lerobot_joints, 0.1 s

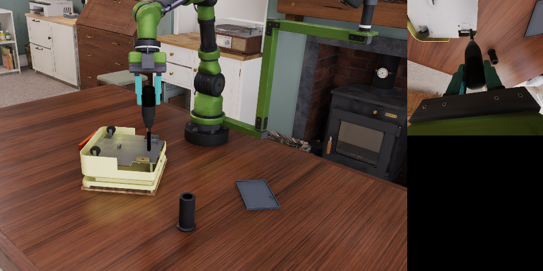R joints -4 6 8 97 -8 73 -62, 406 130 1032, 20 26 -94, -76 65 1, 37. Camera 1057 870 1362, -70 -59 -40, -66 75 5
{"j1.pos": -4.2, "j2.pos": 6.1, "j3.pos": 8.0, "j4.pos": 97.2, "j5.pos": -7.6, "j6.pos": 73.4, "j7.pos": -62.3, "grip.pos": 40}

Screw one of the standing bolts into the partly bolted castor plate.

{"j1.pos": -3.7, "j2.pos": 5.5, "j3.pos": 7.8, "j4.pos": 95.7, "j5.pos": -8.2, "j6.pos": 75.9, "j7.pos": -63.5, "grip.pos": 0}
